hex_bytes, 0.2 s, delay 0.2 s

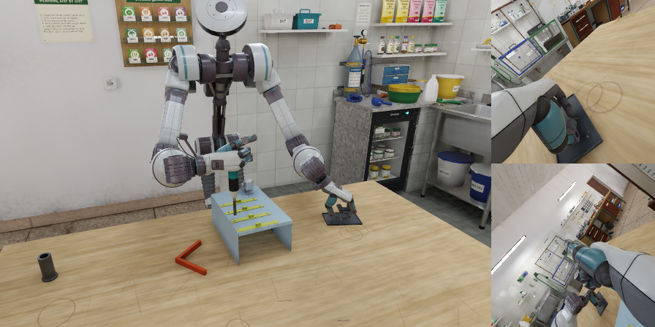R 6 372 1072, 61 -2 79, 79 -2 -61, 0, tips 84 118 98, 32 49 81, 7 49 83. L 395 740 1226, 4 100 -2, -100 5 8, 0, tips 24 -46 133, 27 -72 135, 9 -54 93. Base. Camera 752, 0 37 93, 100 1 0

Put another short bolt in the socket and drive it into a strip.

800800800800800800FFF80080080080080080080080080081D7FA81E80A81280AFFF800800800800800800800800800800800800
